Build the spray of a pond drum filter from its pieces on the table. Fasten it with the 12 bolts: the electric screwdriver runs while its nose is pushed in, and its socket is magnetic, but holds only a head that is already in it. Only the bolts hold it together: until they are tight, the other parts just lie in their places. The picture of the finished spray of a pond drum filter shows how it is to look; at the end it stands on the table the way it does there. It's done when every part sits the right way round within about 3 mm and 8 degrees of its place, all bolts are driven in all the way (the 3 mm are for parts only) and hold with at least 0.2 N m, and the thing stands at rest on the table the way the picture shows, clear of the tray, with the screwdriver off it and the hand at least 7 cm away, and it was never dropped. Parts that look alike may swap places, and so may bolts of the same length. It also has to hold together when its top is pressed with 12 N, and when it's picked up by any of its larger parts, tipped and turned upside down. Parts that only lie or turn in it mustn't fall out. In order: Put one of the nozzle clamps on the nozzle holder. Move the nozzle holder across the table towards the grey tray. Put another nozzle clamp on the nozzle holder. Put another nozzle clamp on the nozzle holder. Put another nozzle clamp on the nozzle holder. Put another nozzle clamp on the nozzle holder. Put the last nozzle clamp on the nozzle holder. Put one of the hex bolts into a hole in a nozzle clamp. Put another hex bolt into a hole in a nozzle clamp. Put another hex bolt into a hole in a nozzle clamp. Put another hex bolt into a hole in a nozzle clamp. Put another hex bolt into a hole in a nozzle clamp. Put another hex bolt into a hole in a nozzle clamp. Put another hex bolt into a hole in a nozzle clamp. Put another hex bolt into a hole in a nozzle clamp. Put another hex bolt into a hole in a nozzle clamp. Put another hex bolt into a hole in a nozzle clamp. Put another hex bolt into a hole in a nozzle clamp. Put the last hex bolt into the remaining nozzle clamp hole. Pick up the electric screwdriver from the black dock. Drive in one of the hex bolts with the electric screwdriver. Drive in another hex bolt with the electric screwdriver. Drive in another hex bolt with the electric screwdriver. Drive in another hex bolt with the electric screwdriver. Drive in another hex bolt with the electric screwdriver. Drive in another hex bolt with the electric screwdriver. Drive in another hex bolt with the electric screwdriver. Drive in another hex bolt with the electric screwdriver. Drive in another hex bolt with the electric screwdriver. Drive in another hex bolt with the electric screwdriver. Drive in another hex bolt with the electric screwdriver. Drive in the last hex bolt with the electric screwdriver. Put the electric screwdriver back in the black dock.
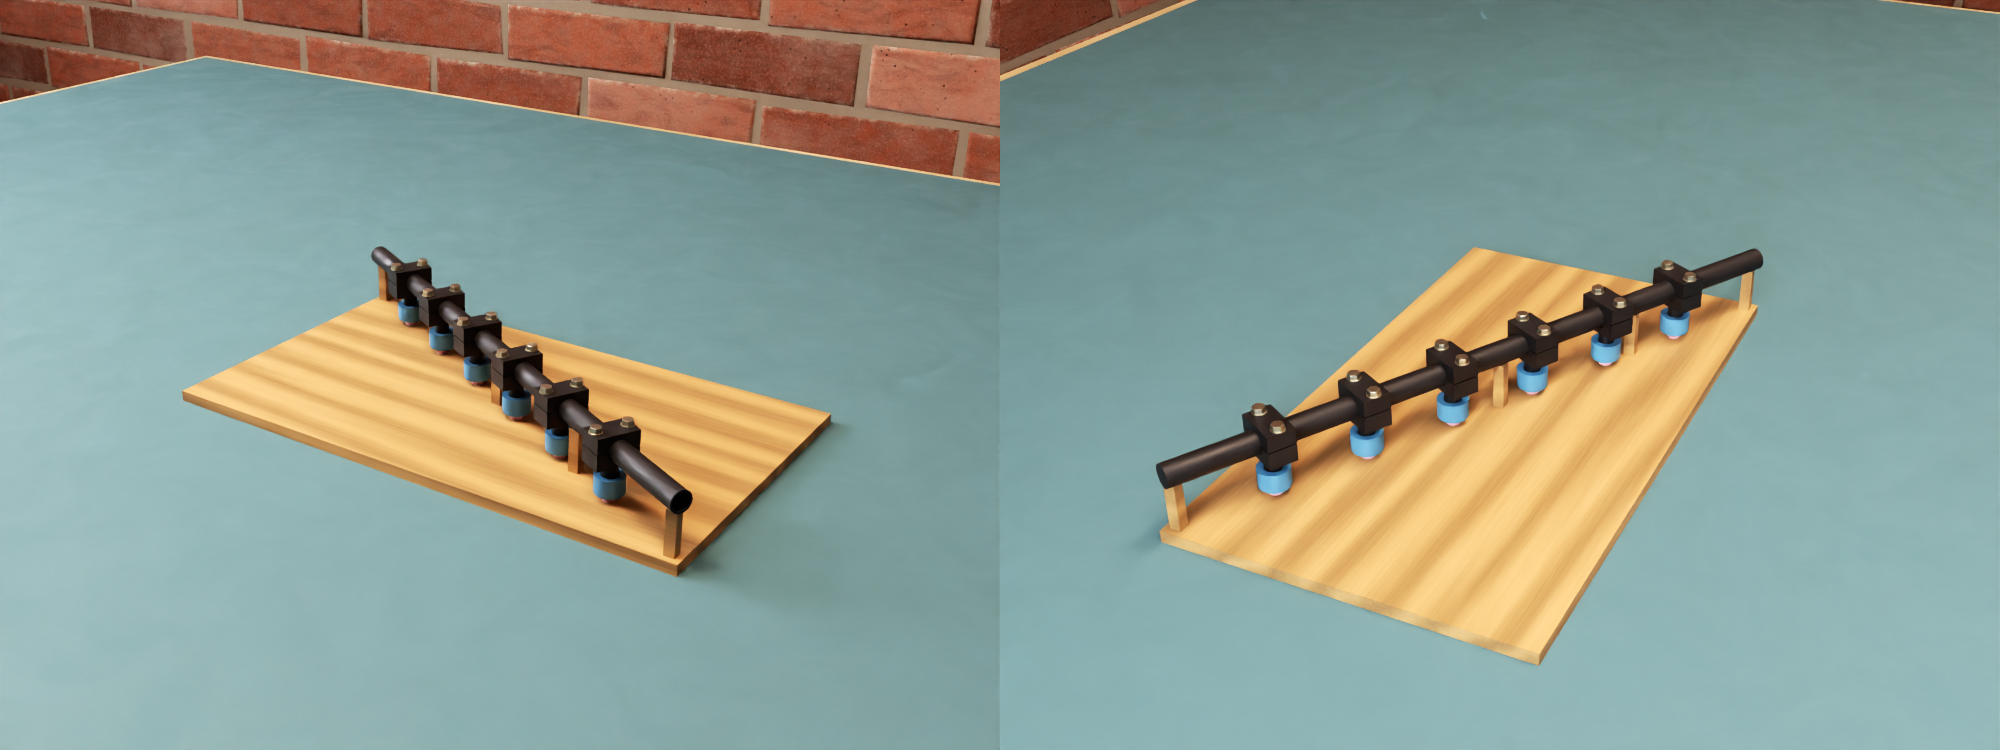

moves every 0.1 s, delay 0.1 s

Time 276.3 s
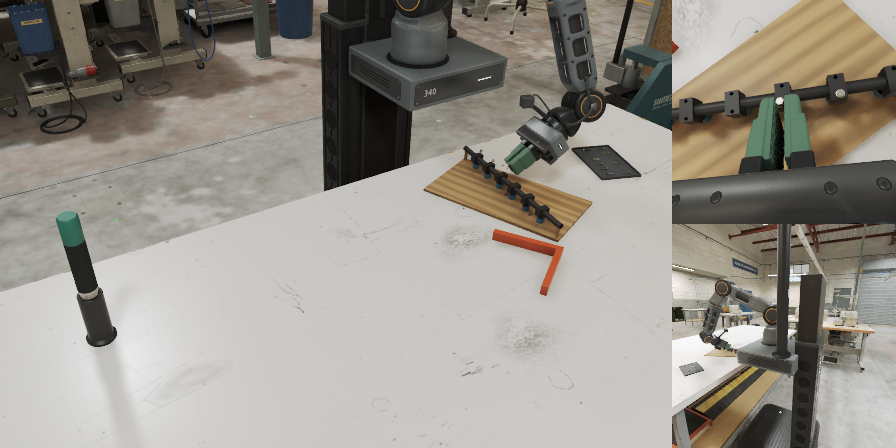C535 R594672555425559470462500593006e603568599

R500502500
hold
hold
R500500500
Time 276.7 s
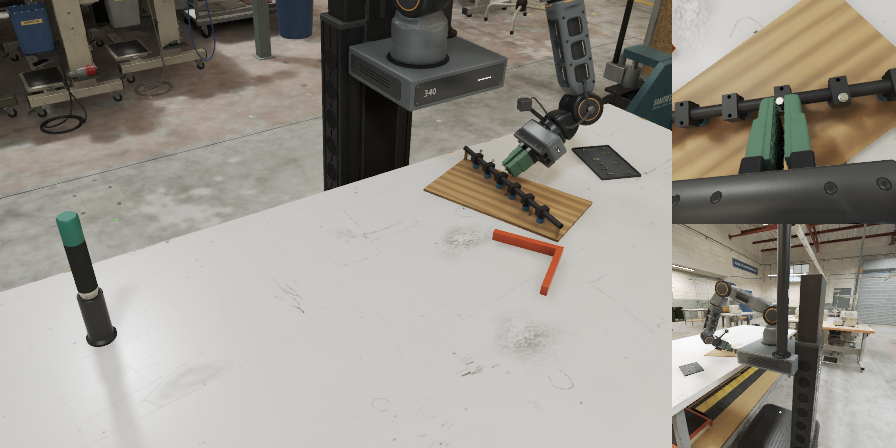C535 R594673555425559470462500593006e603569599

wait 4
R500501500
R500502500
R500503499
R500503499
R500502500
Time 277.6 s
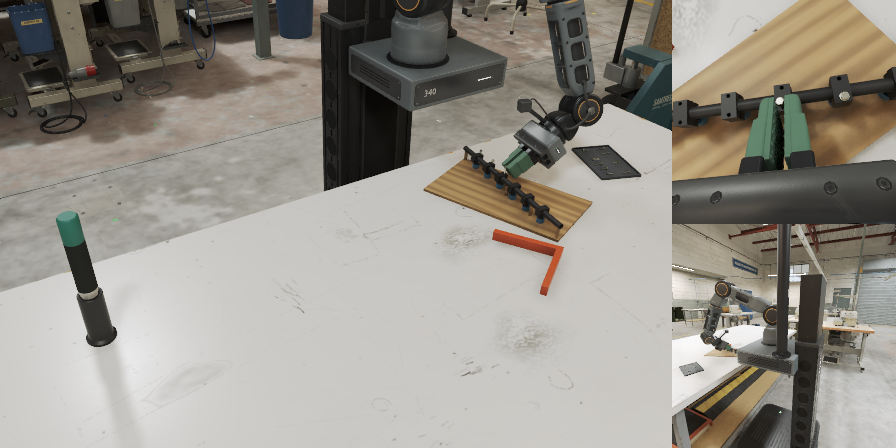C535 R594674555425559470462500593006e603569599

R499503500
R500502500
R500502500
hold
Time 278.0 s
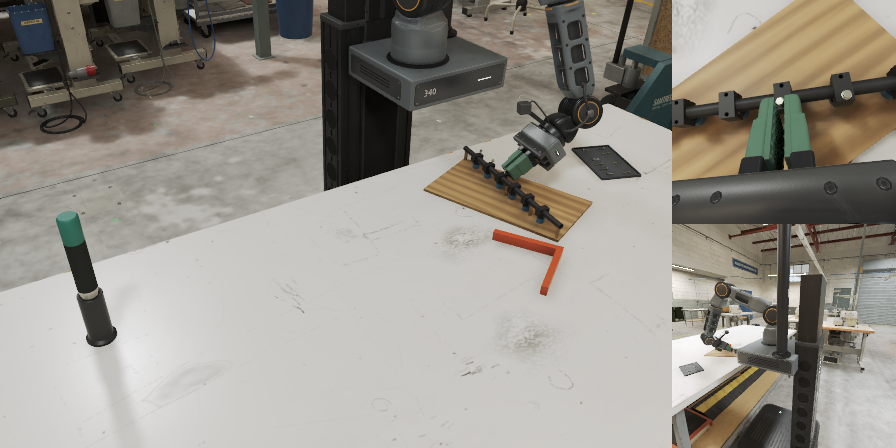C535 R594675555425559470462500593006e603570598

hold
hold
hold
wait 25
R500500501
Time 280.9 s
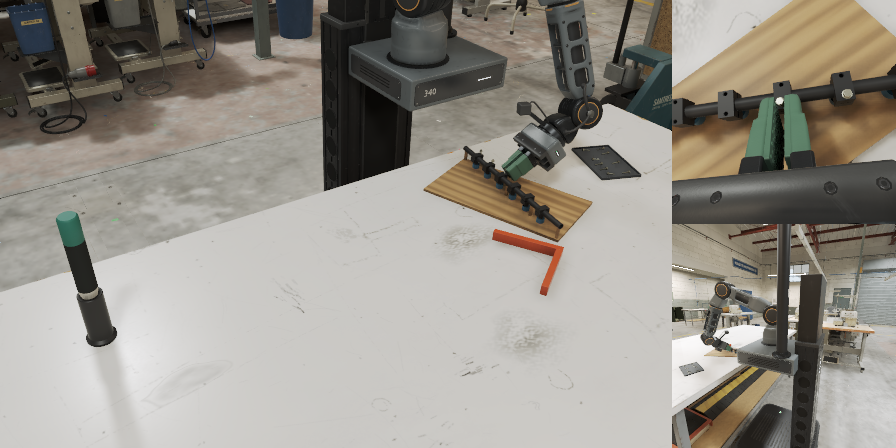C535 R594675555425559470462500593006e603571598

R500500501500500500515
R500500500500500500506
hold
hold
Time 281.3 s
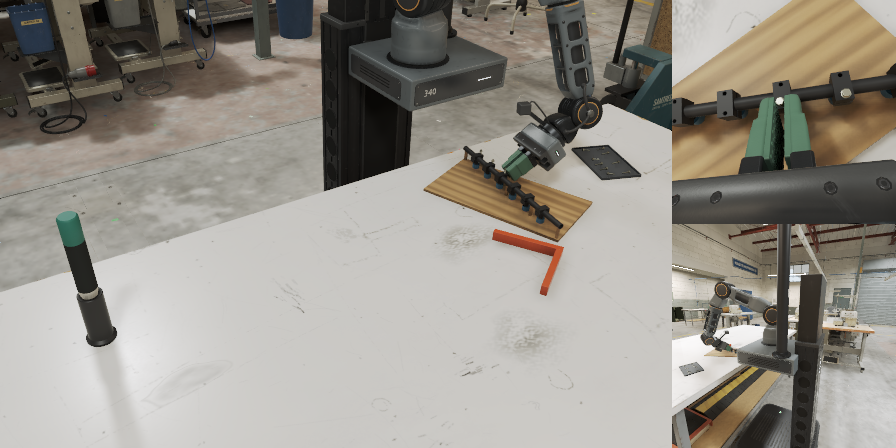C535 R594675555425559470462500593006e603571598

hold
hold
R500497501
R502491501
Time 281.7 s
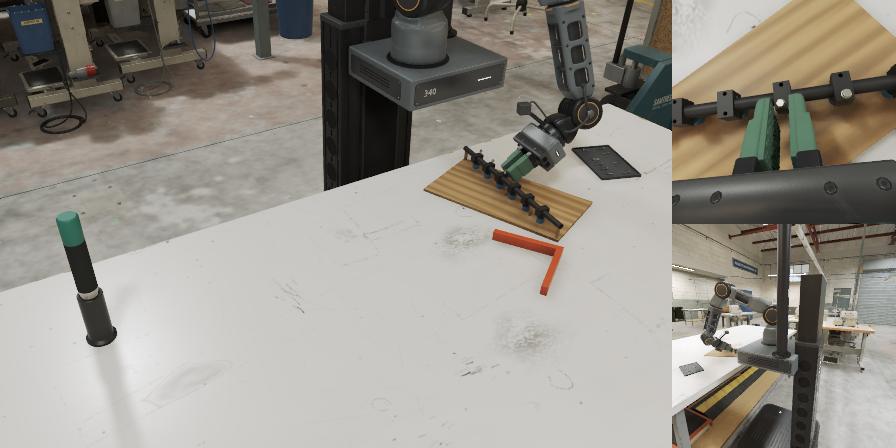C535 R594675555425559470462500593012e603571598

R508488501498499497500
R517490502495498490500
R527494504493497482500
R535498507492496476500
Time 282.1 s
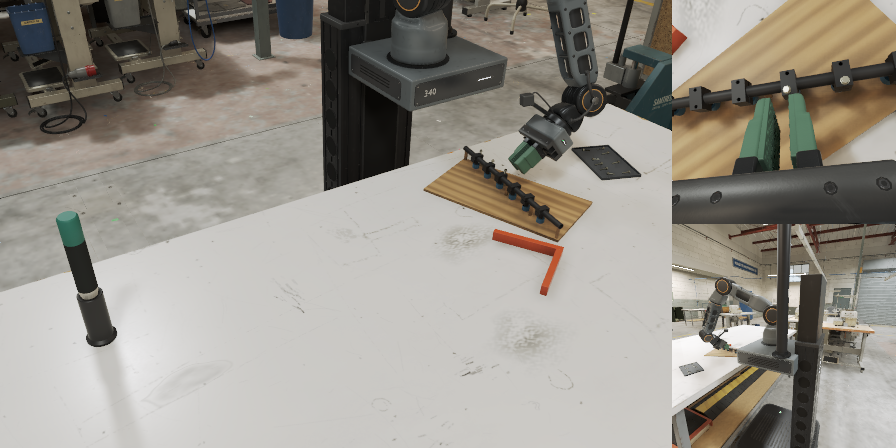C535 R599671556432565465461508592012e603566601

R540501509493496472500
R541503512495496471500
R540504515498497471500
R539504518502498471500
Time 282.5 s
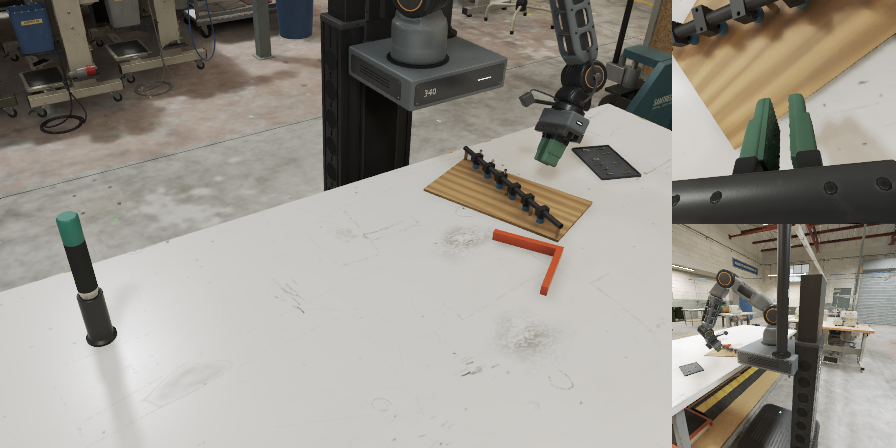C535 R616671561466583455464533588012e602557608

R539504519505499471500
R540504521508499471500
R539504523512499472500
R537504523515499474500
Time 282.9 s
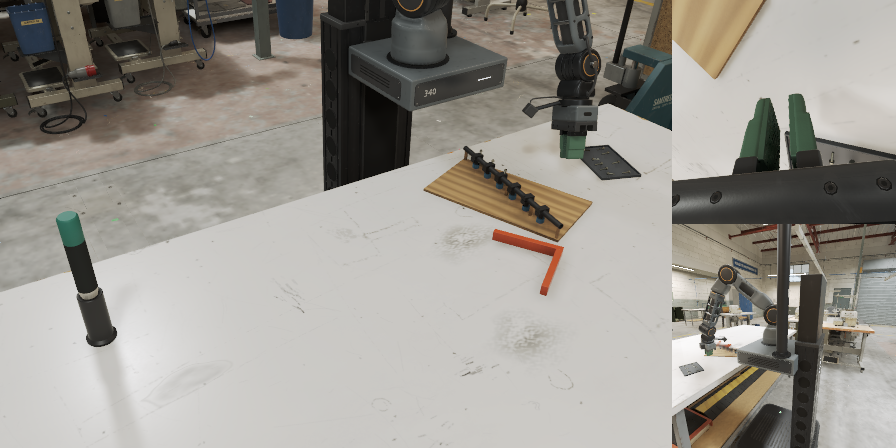C535 R634673570505593463479537590012e600552612

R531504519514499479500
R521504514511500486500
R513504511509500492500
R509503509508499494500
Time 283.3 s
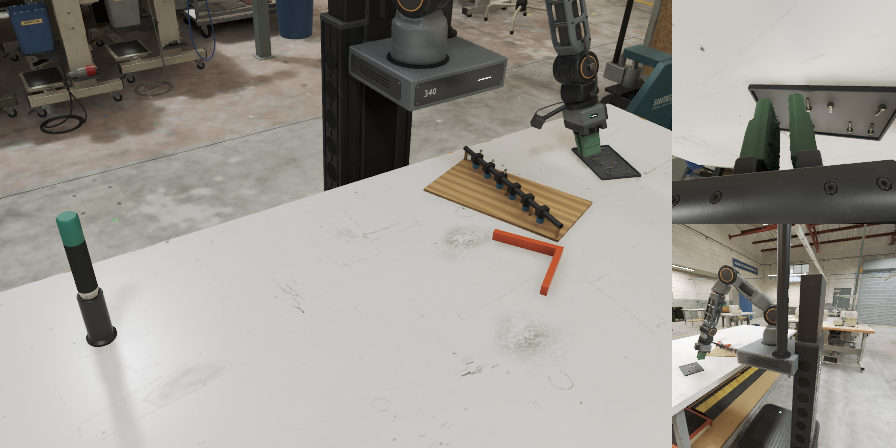C535 R645675577530593480488525596012e600552612

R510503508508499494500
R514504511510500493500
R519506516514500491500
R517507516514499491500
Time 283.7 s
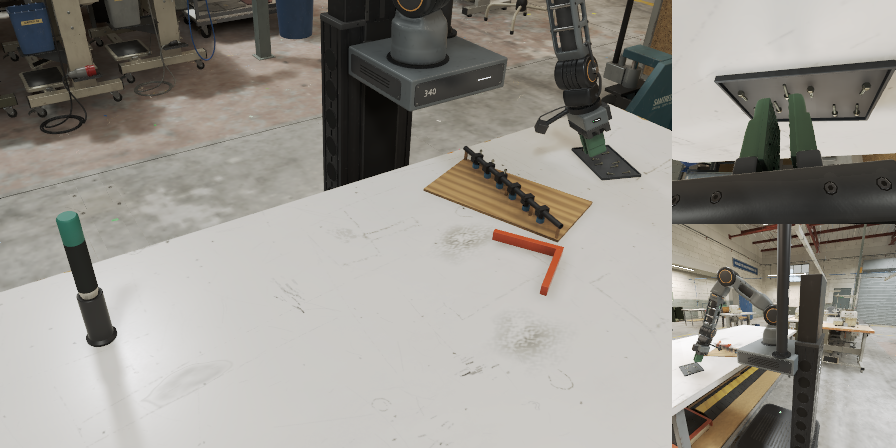C535 R651676582540591493489512599012e601554610

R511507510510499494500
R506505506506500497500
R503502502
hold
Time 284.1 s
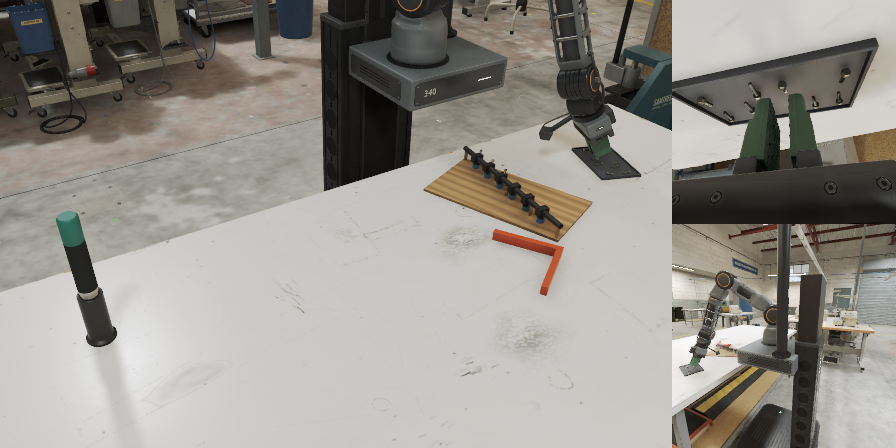C535 R656679587547588506489500599012e603559608

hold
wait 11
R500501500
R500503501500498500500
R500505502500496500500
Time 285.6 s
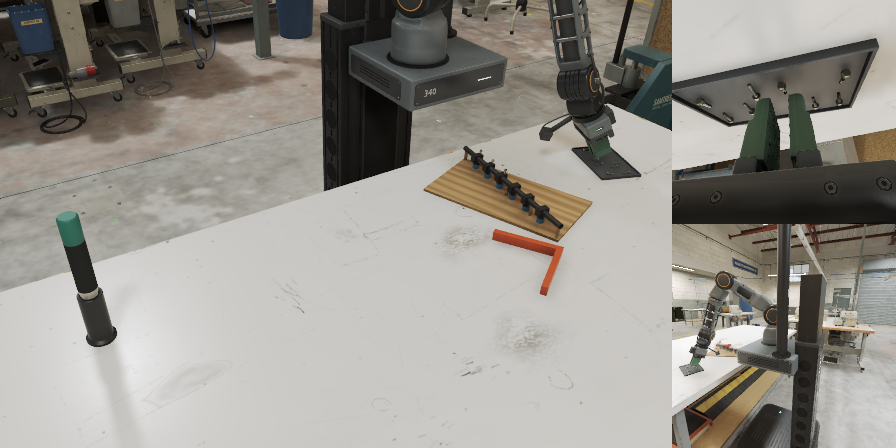C535 R656679587547588506488500599012e603559608

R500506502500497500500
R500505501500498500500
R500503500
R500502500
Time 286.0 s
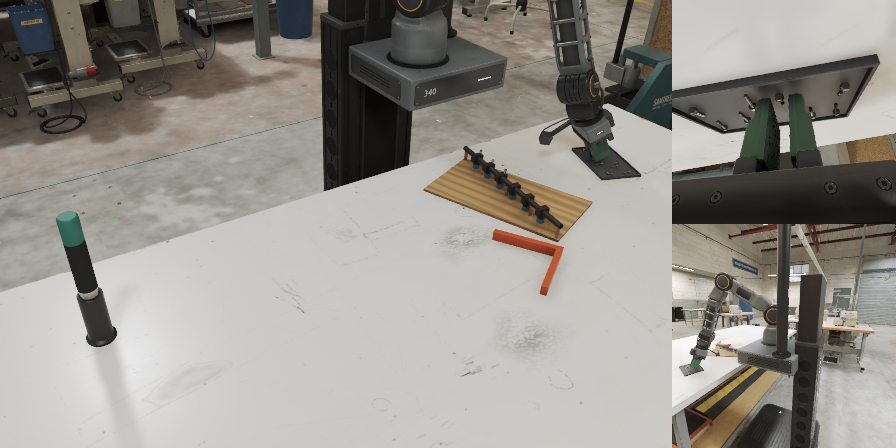C535 R656681587546588508484500599012e604561607

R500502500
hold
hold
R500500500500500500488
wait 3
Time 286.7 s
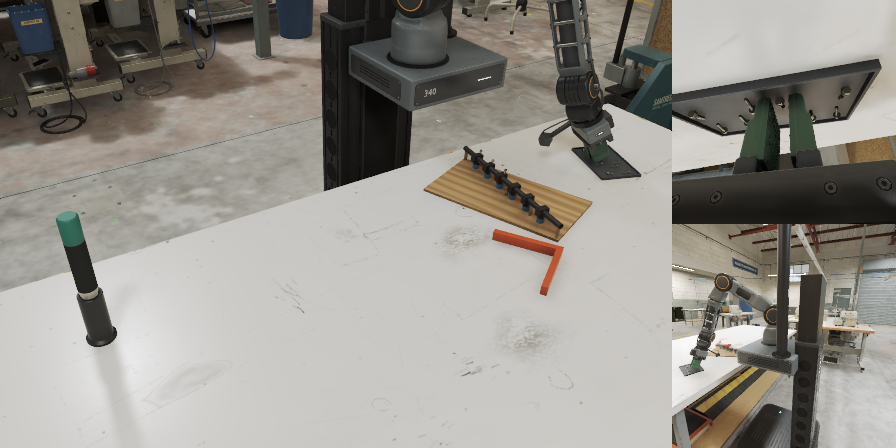C535 R655682587546588508484500599012e604561607

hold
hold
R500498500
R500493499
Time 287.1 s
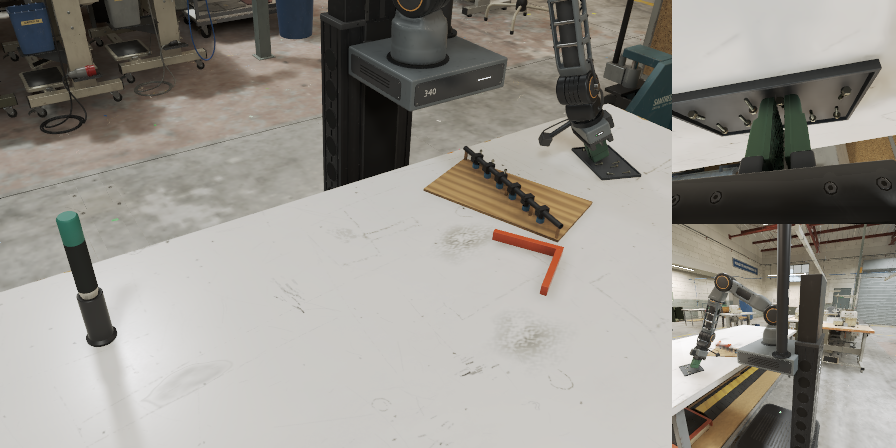C535 R655682587546588508484500599006e604561607

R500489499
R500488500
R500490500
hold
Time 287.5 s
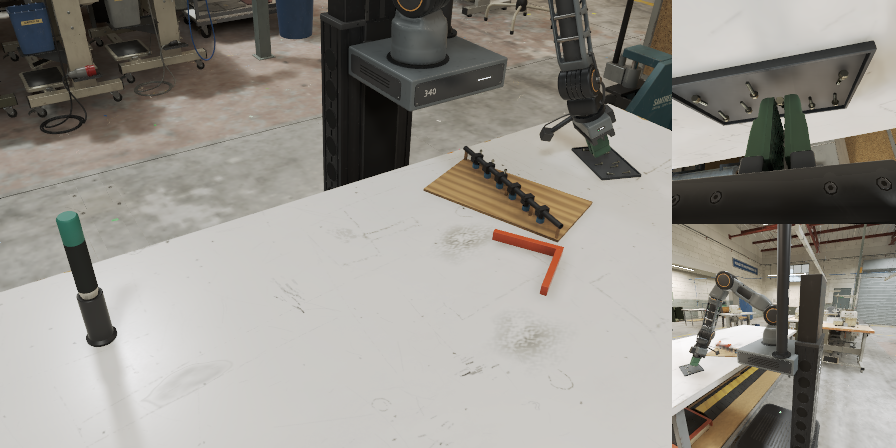C535 R656678587546588508484500599006e603558608

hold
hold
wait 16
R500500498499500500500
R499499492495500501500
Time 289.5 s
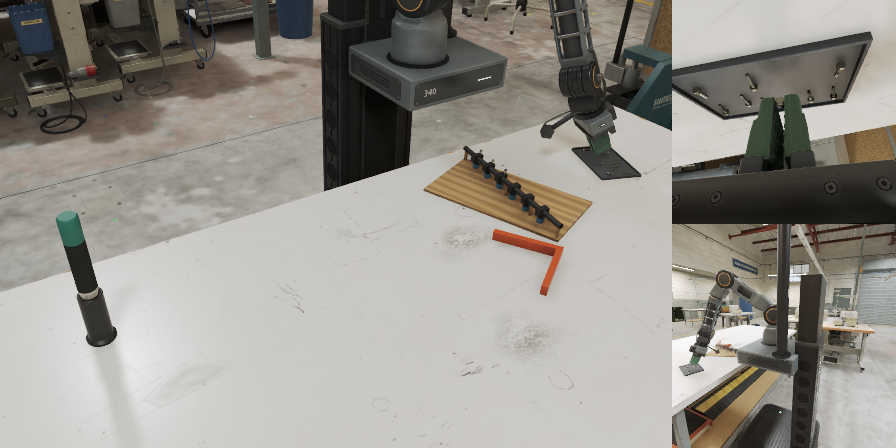C535 R656677587546588508484500599006e602558608

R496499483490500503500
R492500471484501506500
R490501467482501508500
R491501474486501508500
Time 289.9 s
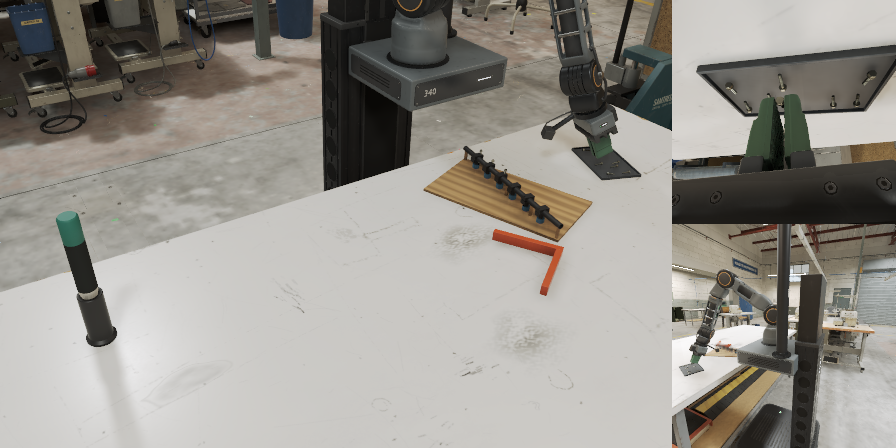C535 R654677580542590494484513598006e602557608

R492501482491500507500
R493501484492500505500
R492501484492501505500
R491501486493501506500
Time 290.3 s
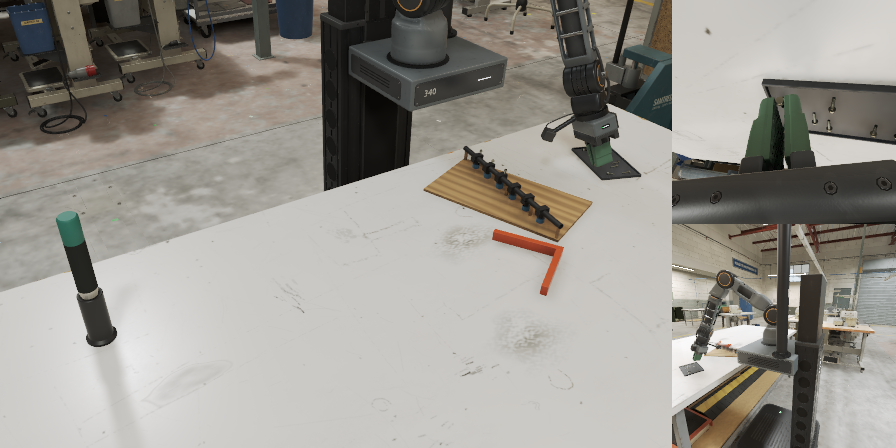C535 R650677570533592479482528594006e602558607

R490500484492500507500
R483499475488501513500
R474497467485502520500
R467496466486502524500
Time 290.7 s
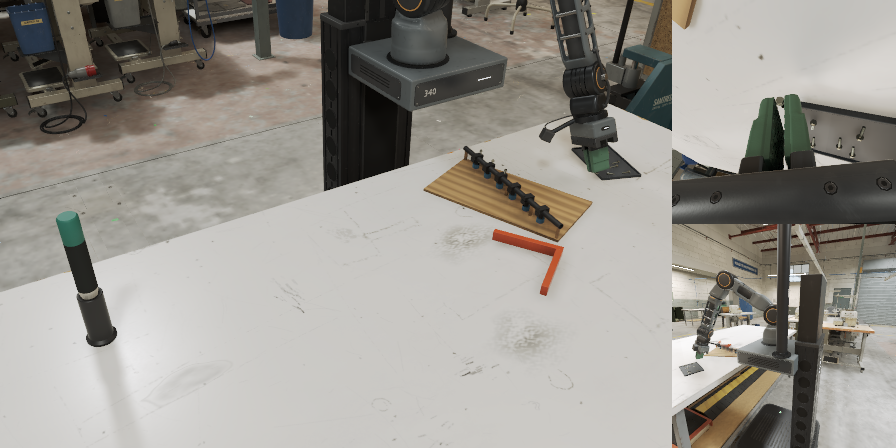C535 R645677562521591465479539590006e602559607

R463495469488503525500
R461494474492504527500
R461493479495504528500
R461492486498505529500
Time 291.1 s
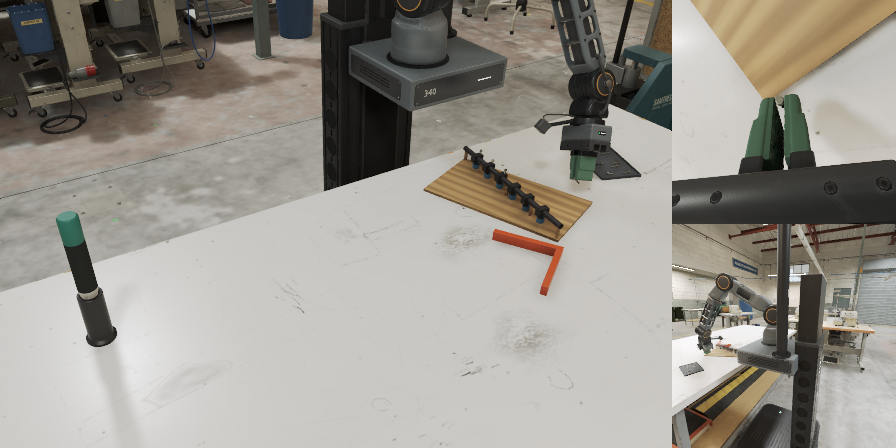C535 R629675548486585450466543583006e602561604

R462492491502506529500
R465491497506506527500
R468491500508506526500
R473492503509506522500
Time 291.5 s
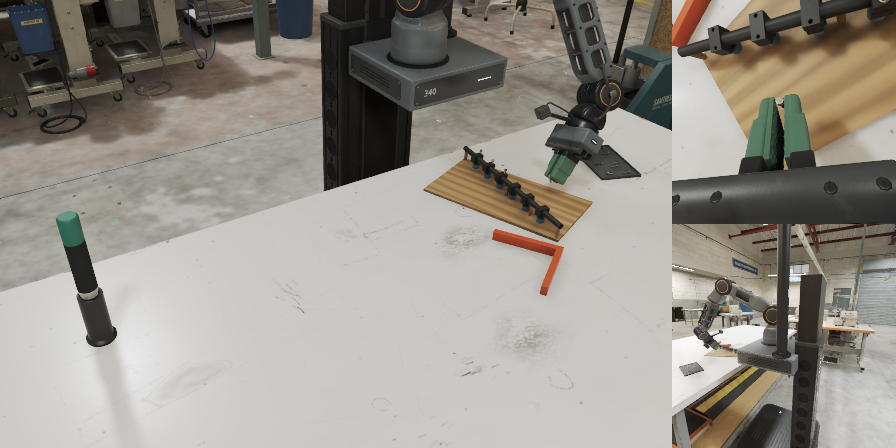C535 R613672544449573455458525587006e603566601

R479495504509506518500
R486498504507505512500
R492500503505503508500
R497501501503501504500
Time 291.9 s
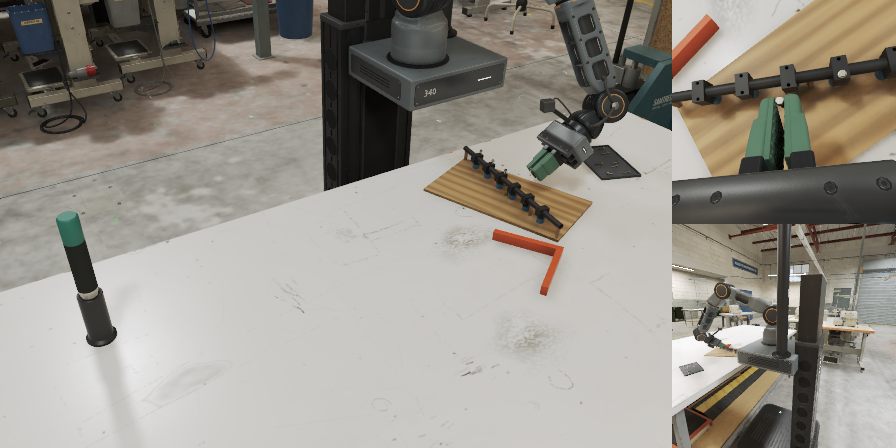C535 R604670545427561468461502592006e604572598

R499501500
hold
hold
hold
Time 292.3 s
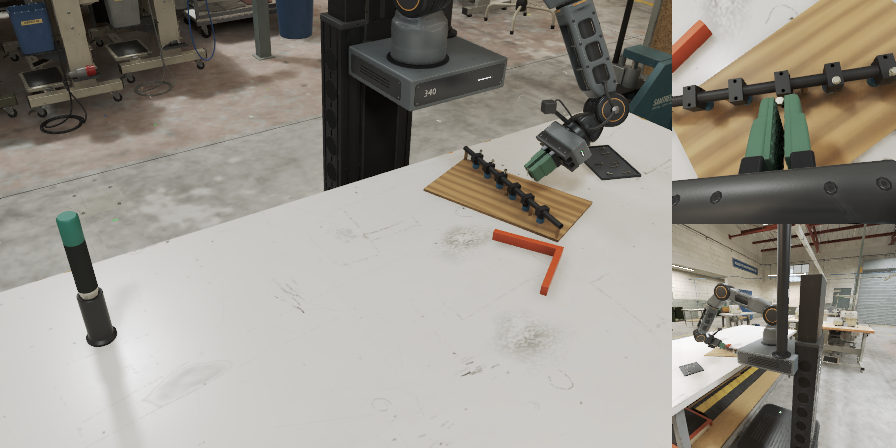C535 R603670546425559471462498593006e604573597

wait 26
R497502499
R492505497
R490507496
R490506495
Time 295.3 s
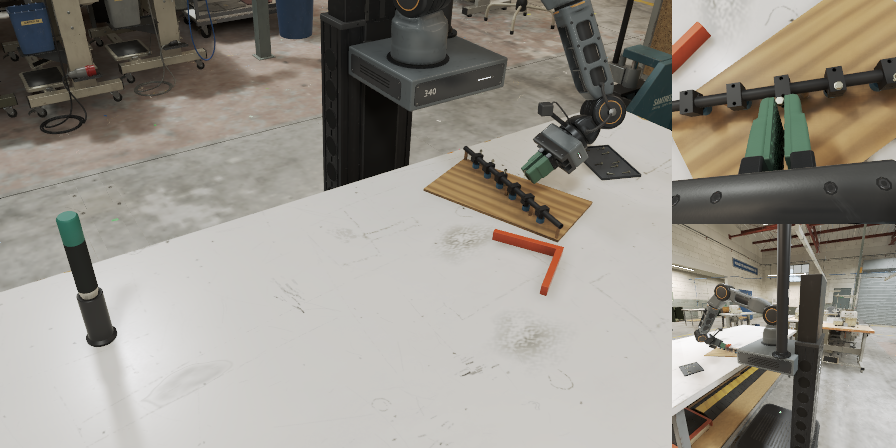C535 R601671545425559471462498593006e603573597

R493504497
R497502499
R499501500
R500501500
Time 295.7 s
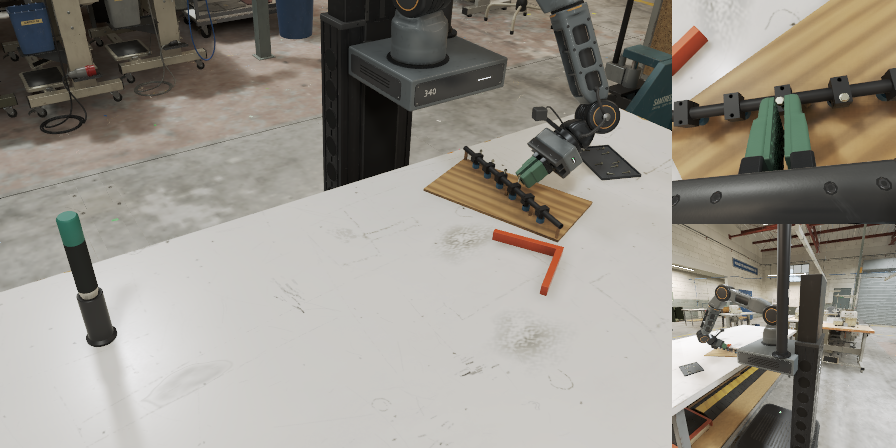C535 R598673544425559471462498593006e602574595

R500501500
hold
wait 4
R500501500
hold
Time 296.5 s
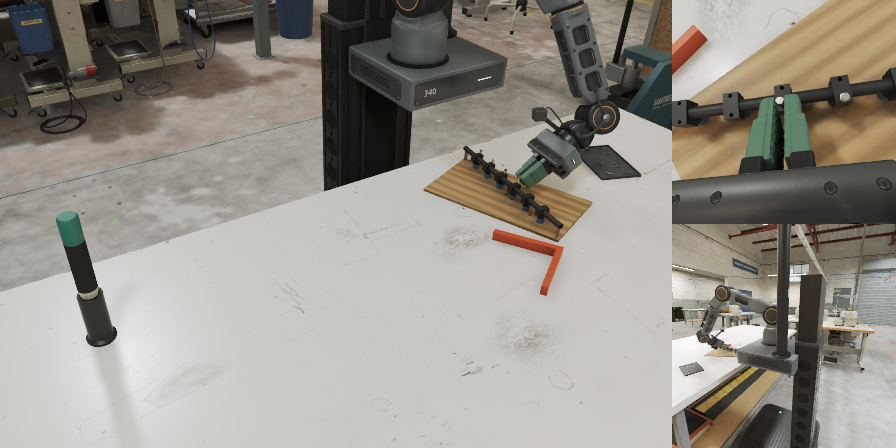C535 R598673544425559471462498593006e602575595

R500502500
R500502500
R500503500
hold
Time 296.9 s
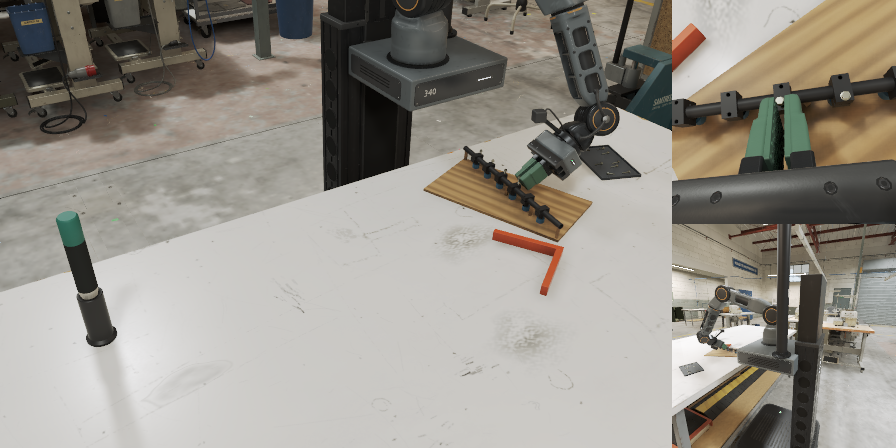C535 R598674544425559471462498593006e603575595

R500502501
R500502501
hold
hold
